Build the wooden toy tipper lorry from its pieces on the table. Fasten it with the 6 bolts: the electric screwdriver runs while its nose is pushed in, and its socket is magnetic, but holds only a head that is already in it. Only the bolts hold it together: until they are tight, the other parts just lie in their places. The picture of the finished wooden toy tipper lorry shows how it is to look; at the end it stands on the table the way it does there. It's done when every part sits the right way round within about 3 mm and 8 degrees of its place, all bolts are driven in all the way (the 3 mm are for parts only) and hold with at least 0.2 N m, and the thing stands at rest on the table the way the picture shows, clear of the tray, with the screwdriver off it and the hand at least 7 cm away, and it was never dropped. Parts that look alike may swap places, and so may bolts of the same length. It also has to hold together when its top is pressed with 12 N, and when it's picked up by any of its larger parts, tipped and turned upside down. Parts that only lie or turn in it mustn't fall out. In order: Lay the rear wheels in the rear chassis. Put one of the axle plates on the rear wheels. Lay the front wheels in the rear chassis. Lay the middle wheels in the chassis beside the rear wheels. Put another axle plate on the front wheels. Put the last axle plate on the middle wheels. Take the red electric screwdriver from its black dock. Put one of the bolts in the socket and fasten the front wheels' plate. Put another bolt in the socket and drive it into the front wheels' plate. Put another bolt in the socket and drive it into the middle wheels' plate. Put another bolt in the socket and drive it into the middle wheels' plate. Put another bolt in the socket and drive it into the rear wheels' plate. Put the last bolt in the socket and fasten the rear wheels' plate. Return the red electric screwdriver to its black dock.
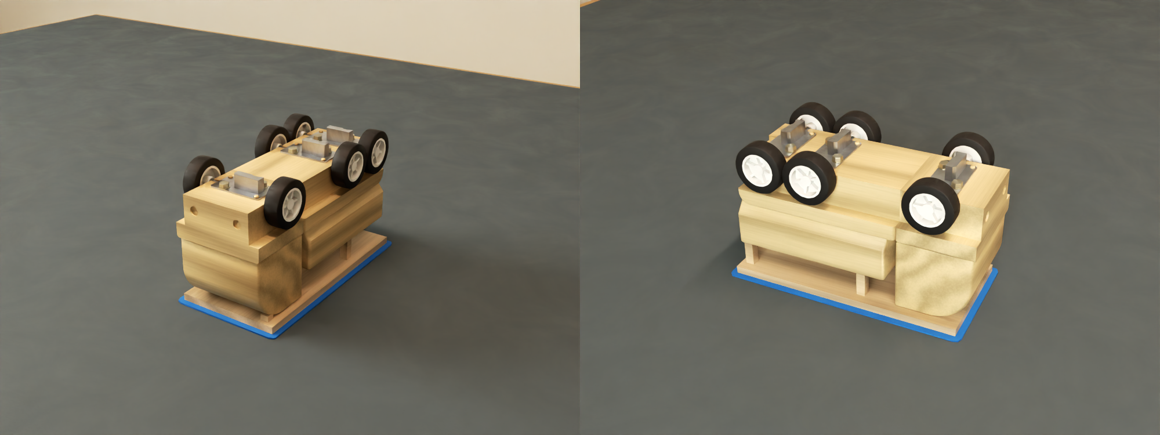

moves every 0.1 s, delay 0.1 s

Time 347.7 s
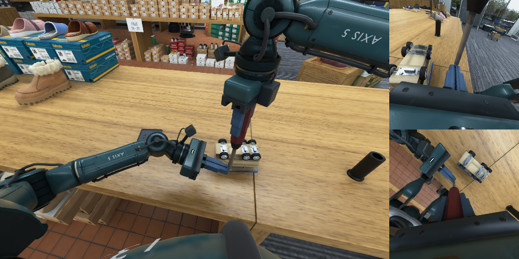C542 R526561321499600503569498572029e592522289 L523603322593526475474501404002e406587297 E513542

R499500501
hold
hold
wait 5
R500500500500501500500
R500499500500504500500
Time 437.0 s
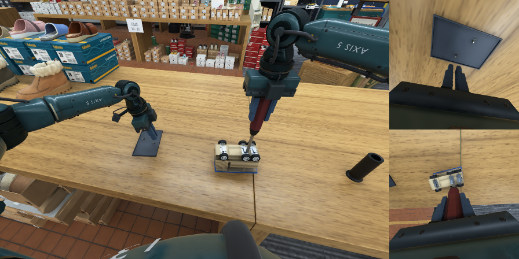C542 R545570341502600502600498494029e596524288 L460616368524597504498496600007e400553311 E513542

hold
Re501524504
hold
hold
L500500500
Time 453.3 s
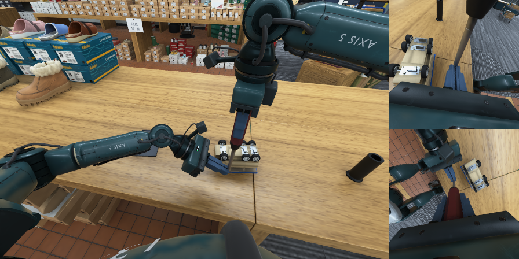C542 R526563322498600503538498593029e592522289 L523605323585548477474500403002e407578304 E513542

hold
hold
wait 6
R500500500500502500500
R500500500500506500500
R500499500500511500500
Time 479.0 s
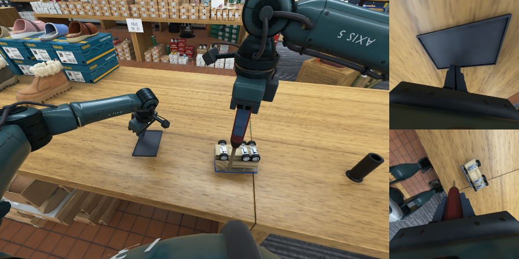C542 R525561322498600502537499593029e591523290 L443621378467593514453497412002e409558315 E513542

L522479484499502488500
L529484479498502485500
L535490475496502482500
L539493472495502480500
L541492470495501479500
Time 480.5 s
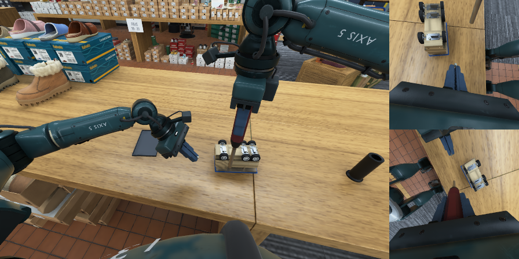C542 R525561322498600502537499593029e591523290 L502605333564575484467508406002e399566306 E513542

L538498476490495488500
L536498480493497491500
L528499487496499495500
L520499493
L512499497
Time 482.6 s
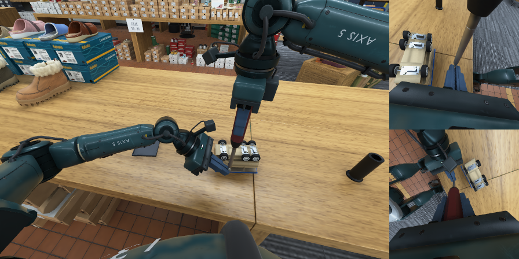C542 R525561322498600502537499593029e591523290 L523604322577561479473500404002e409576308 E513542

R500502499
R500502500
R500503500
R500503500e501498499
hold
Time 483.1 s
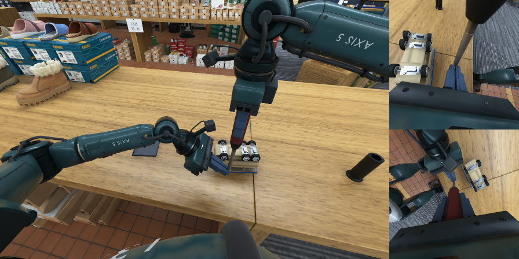C542 R525562321498600502537499593029e591524290 L523604322577561479473500404002e409576308 E513542

R501501500
R501501501
hold
R499500501
R498500500
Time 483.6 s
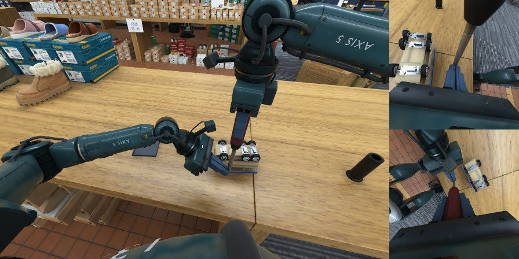C542 R526563322498600502537499593029e592524289 L523605322576561479473500404002e410576308 E513542

R498500499
R499500498
R500500498 L500499500500499499500
R502500498
R502500500
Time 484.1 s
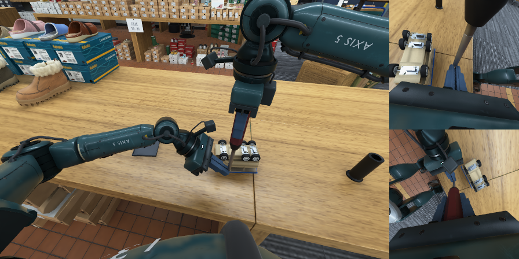C542 R525563321499600503537498593029e591523290 L523605322577561479474500404002e409576307 E513542

R502500501 L500499500
R500499501
R499499500
hold
hold
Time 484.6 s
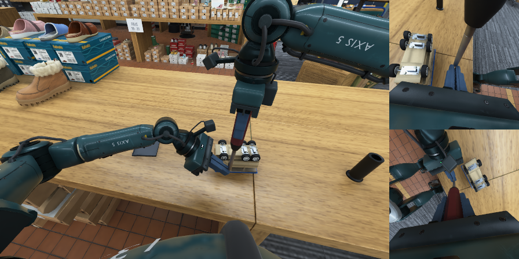C542 R526563321498600502537499593029e592524289 L523604322577560479474500403002e409576307 E513542

hold
hold
hold
hold
hold
hold
R500500500
hold
R501500500
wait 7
R500499500
hold
hold
hold
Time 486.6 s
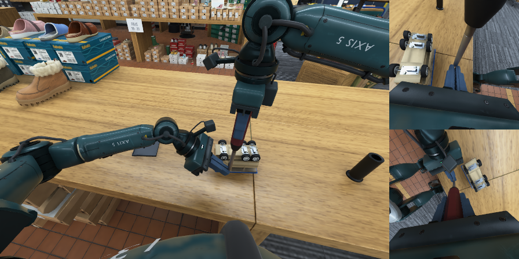C542 R526563321498600502537499593029e592524289 L523604322577560479474500403002e409576307 E513542

R500499500
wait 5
R500498500
hold
hold
R500499500
hold
hold
hold
hold
L500501500500500500514
L500501500500500500508
hold
hold
R500498500 L497500500
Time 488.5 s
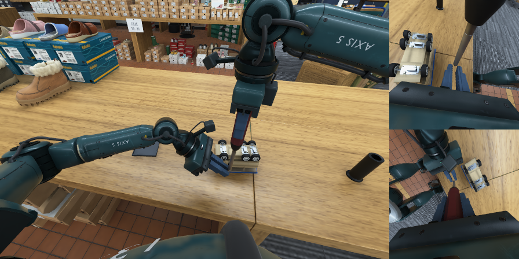C542 R526563321498600502537499593029e592524289 L523605322577560479474500403009e409576307 E513542

R500495500 L491502502
R499492500 L489503503
R500490500 L493501501
R500492500
hold
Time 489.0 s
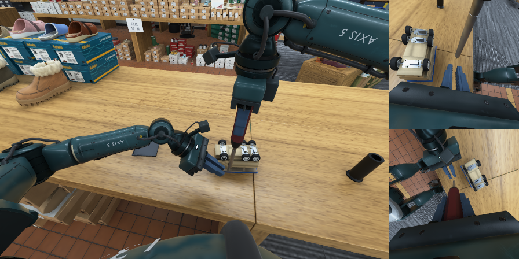C542 R526560322498600502537498593029e591522289 L519605323577560479474500403009e406576306 E513542

hold
hold
hold
hold
hold
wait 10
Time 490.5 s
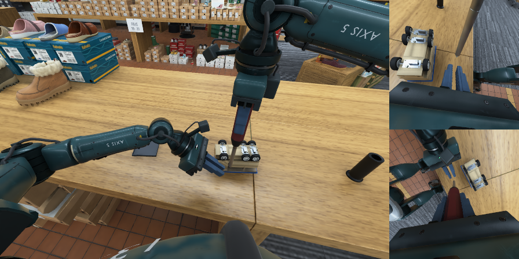C542 R526560322498600502537499593029e591522289 L519605323577560479474500403009e406576306 E513542

hold
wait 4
R501498500 L498500501
R501495500500501500500e500493498 L494500502
R503493502500505500500e501487496 L488500503500501502500
R507493506500510500500e502487495 L481498504501501503500
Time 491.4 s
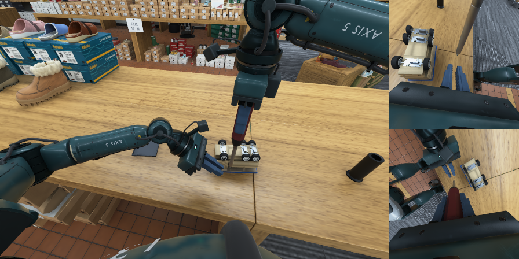C542 R526559322498600502538499593029e591521289 L518605323577560479474500403009e405575305 E513542

R512495510500517500500 L473495507502502506500
R518498514500524500500 L465491508504503510500
R522499517500529500500 L460487508505503514500
R523501518500530500500 L456485509505503517500
R523502518500531500500 L455485509505503518500
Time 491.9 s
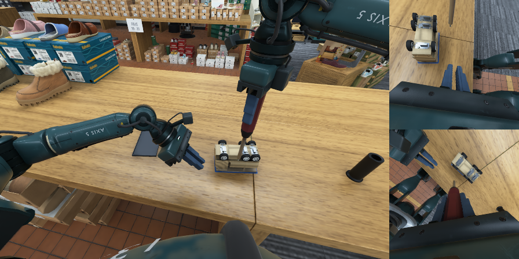C542 R534557327499600502569499572029e594518286 L502601327566572480470501405009e397567304 E513542

R523502518500533500500 L455486509505502518500e488474499
R523502518500533500500 L454487510505501519500
R522502518500530499500e504497497 L452487511505500520500
R520505516500527499500 L450487511505498521500
R518509513501523500500 L448488512505497522500
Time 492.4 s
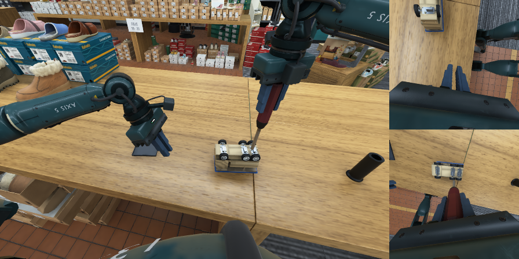C542 R547559337501600502598499520029e597518284 L477593332536592487468499405009e390554302 E513542

R513512509501516500500 L451490511504497520500
R507511505500509500500 L458491509503496517500
R502509501500504500500 L468494507503496514500
R501506500 L479495505502498510500
L488496502501499505500
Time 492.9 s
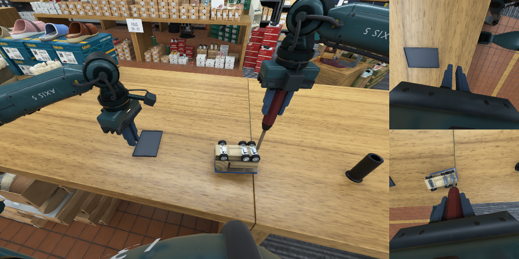C542 R553566340502600502600498493029e600521284 L453588338504600496475497403009e387547299 E513542

R500500500 L495498501500499502500
L499500500
hold
hold
hold
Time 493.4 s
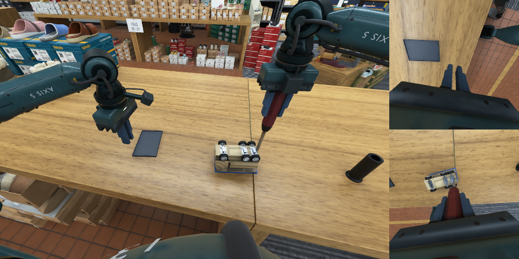C542 R553567341502600502600498493029e600521284 L450587338500600496476496403009e386547299 E513542

hold
hold
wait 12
R500500500
R500501500
R500502499
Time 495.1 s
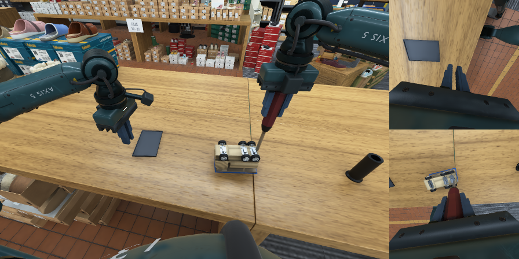C542 R553567341502600502600498493029e600521284 L450587338500600496476496403009e386547299 E513542

R501503499
R501503499
R500502499
R499501499
hold
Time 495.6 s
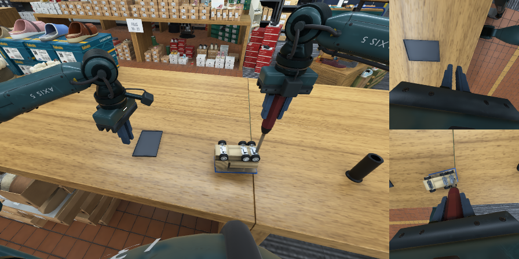C542 R553568340502600503600498493029e600522284 L450587338500600496476496403009e386547299 E513542

R500500500499500500500
hold
hold
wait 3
R500502499
R500505499
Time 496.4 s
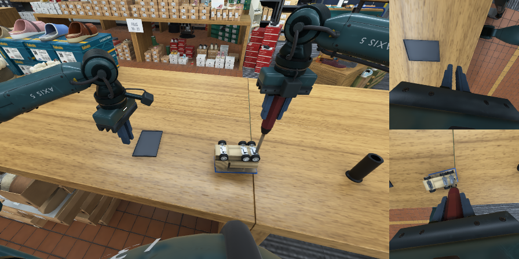C542 R553569340502600502600498493029e600522284 L450587338500600496476496403009e386547299 E513542

R500507499
R500508499
hold
R500505500
hold
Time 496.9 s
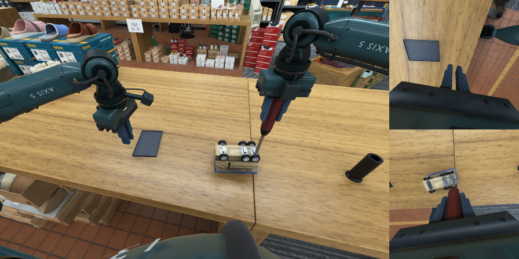C542 R553570340502600503600498493029e601523284 L450587338500600496476496403009e386547299 E513542

hold
R500506499
hold
hold
hold
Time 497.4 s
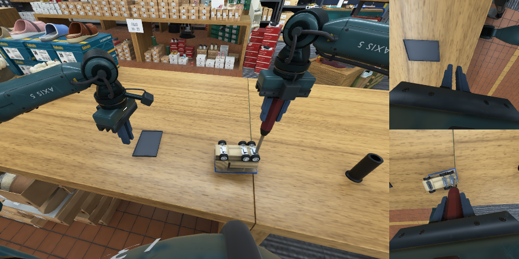C542 R553570340502600503600498493029e601523284 L450587338500600496476496403009e386547299 E513542

hold
R500506500
hold
hold
hold
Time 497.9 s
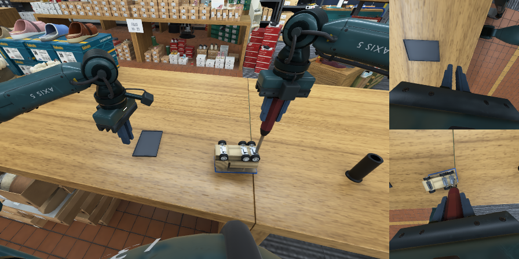C542 R553570341502600503600498493029e600523284 L450587338500600496476496403009e386547299 E513542

R500506499
hold
hold
hold
hold
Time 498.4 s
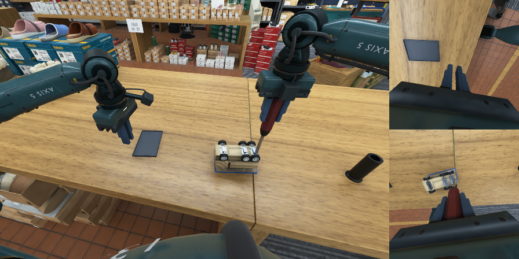C542 R553571340502600503600498493029e600523284 L450587338500600496476496403009e386547299 E513542

hold
R500506500
hold
hold
R500506499
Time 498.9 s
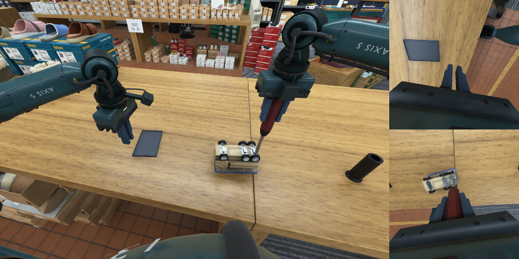C542 R553571341502600503600498493029e600523284 L450587338500600496476496403009e386547299 E513542

hold
hold
hold
hold
R500506500
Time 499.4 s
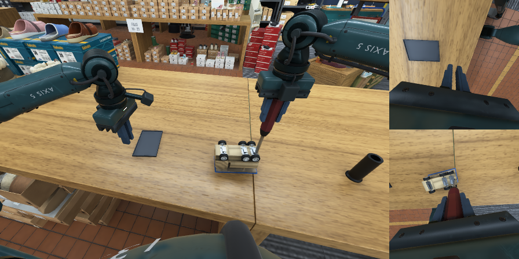C542 R553571340502600503600498493029e601523284 L450587338500600496476496403009e386547299 E513542

hold
hold
hold
hold
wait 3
E490500
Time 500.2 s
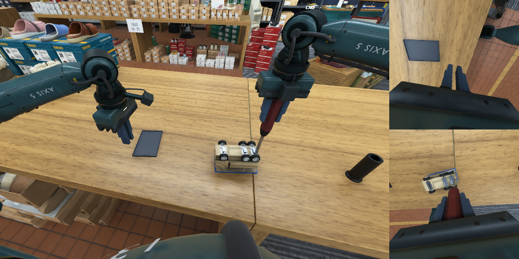C542 R553571341502600503600498493029e600523284 L450587338500600496476496403009e386547299 E513542

E465500
E432500
E405500
E393500
E401500
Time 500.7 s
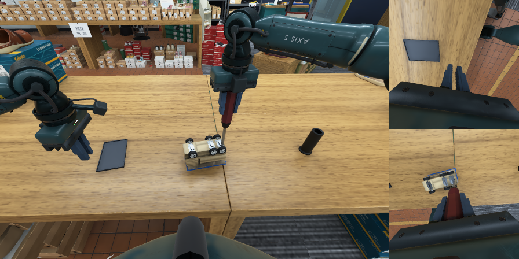C542 R518571352501600503597498523029e580523312 L420587319501600496506496400009e371547263 E495542

E427500
hold
hold
hold
hold
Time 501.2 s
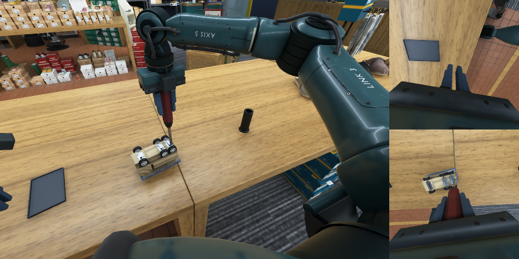C542 R480571352500600503586498551029e551523333 L397587291502600497536496407009e367547222 E478542

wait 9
R501505500
R501503499
R501500499
R500497499
R500493500
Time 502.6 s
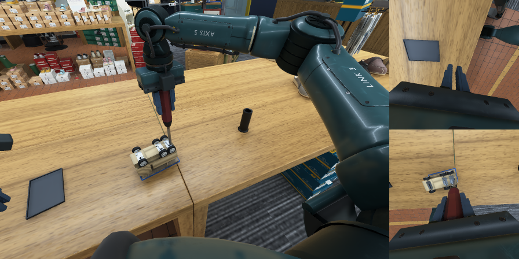C542 R480570351500600503586498552029e551523333 L397587290502600497536496407009e367547222 E477542

R502487501
R506479502499502499500
R513479507500505500500
R522482514501509500500
R531485518500512500500
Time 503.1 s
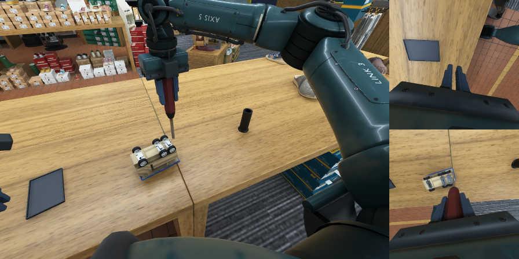C542 R484562354501600502588498547029e552520332 L397587290502600497536496407009e367547222 E477542

R536489519500514500500
R539493520500515500500
R539495521500515500500
R539495522500515499500
R541494523500516499500
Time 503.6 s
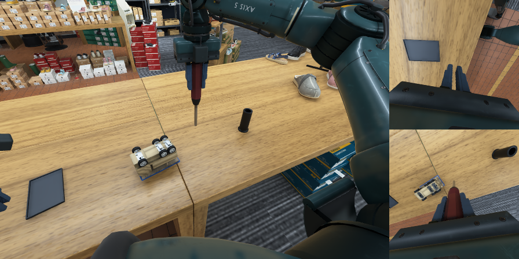C542 R504558364501600502598498521029e566520330 L397587290502600497536496407009e367547222 E477542

R543493523500517500500
R545493523500517500500
R544495524500516500500
R542497523501516499500e515499494
R540499522501516499500
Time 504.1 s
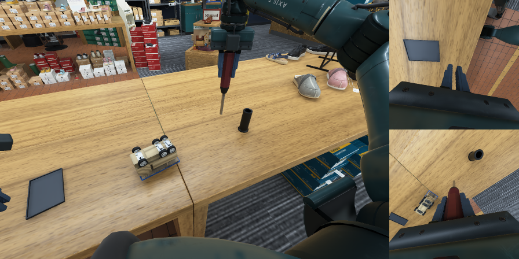C542 R528555377502600501599498490029e577521327 L397587290502600497536496407009e367547222 E477542

R539500521500515500500
R541501521500515500500
R540501521500515500500
R537501520500514499500
R529502516500511499500
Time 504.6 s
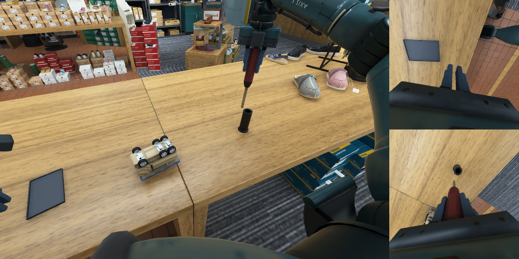C542 R550556388503600500592498461029e582522325 L397588290502600497536496407009e367547222 E477542

R519503510501508500500
R509503505501504500500
R503503502
hold
hold
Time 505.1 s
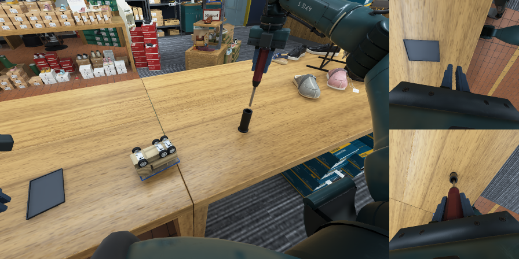C542 R558558392503600501588498452029e582523325 L397588290502600497536496407009e367547221 E477542

hold
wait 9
R500500500
R500503500
R500507499
R500512499
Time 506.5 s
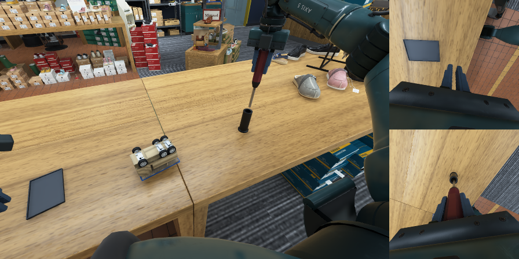C542 R558559392503600501588498452029e582523325 L397588290502600497536496407009e367547222 E477542

R499517500
R499523501
R500527501
R500530500
R500530500
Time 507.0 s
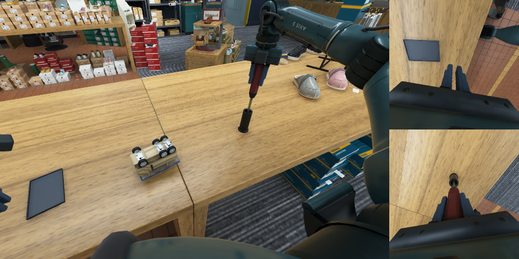C542 R557572392503600501588498452029e585528325 L397588290502600497536496407009e367547221 E477542

R500528500
R499525500e503506499
R499520500 Le500501500
R499514500
R500510499
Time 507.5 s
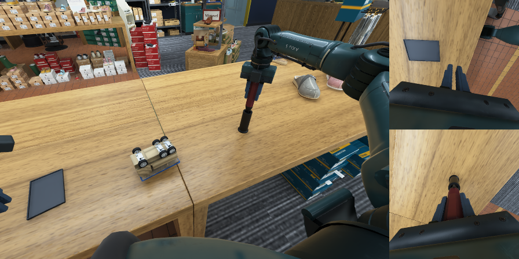C542 R557586392503600500588497452029e586533325 L397588290502600497536496407009e367547221 E477542

R500505500
R500503500
R499501500
hold
hold
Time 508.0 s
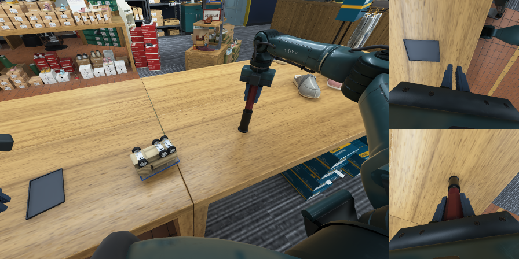C542 R557589393503600501588497452029e586535325 L397587290502600497536496407009e367547222 E477542

hold
hold
hold
R500500499500500500519
hold
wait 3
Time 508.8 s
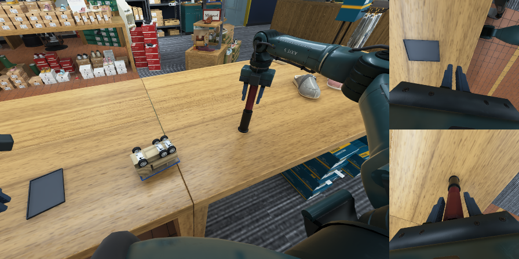C542 R557589392504600501588497452048e587535325 L397587290502600497536496407009e367547222 E477542

R500498500
R500493500
R500482500
R500470501e498485500
R499462501 Le500500500
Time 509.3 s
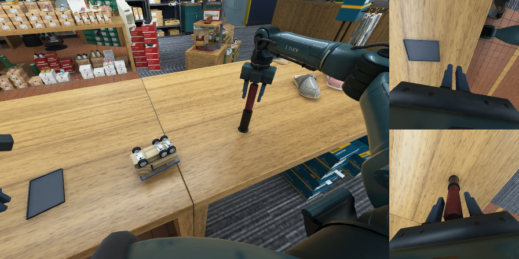C542 R557585392503600501588497452048e587534325 L397587290502600497536496407009e367547222 E477542

R499460500
R500460500e493483500
R500460500
R500470499
R500482500
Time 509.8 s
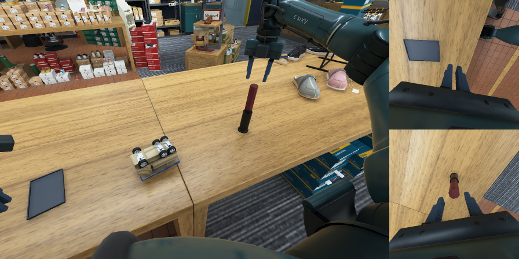C542 R557564393503600501588498452048e583525325 L397588290502600497536496407009e367548222 E477542

R499491500
R499496500
R500499500
hold
hold
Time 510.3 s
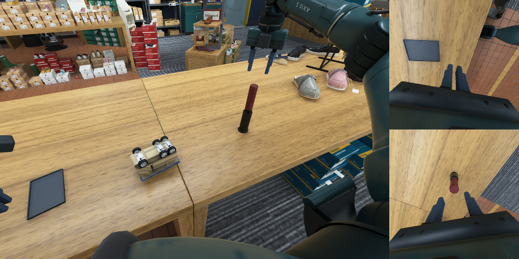C542 R557558393503600501588497452048e582523326 L397588290502600497536496407009e367548222 E477542

hold
hold
hold
hold
hold
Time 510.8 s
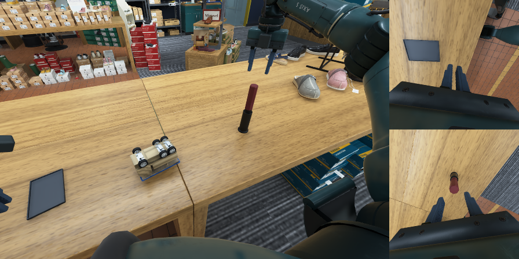C542 R557558393503600501588497452048e582523326 L397588290502600497536496407009e367548222 E477542

hold
hold
hold
hold
hold
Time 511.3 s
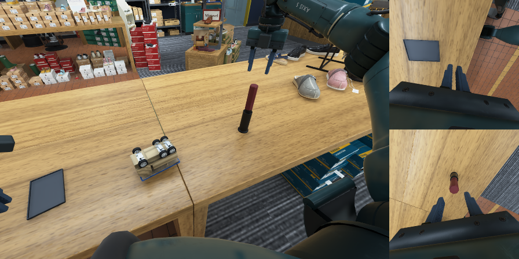C542 R557558393503600501588497452048e582523326 L397588290502600497536496407009e367548222 E477542

done
